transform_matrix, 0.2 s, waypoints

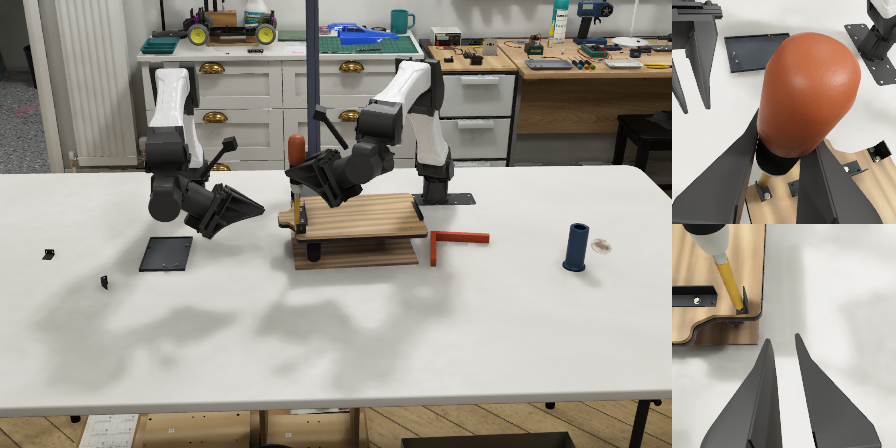R 448 -121 166, -5 83 -55, 97 17 17, 16. L 390 -51 224, -31 -83 -46, -93 36 -3, 30. Camera 1876 -40 835, -90 5 -44, 5 100 0
right matrix: -0.232 0.972 -0.047 0.448 0.525 0.166 0.835 -0.121 0.819 0.169 -0.549 0.166; gripper: 0.016
left matrix: -0.189 -0.932 -0.309 0.390 -0.425 0.361 -0.830 -0.051 0.886 -0.026 -0.464 0.224; gripper: 0.030

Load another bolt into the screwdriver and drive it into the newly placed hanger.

right matrix: -0.232 0.971 -0.049 0.448 0.525 0.167 0.834 -0.121 0.819 0.168 -0.549 0.166
left matrix: -0.187 -0.932 -0.309 0.391 -0.427 0.361 -0.829 -0.051 0.885 -0.023 -0.466 0.222; gripper: 0.020
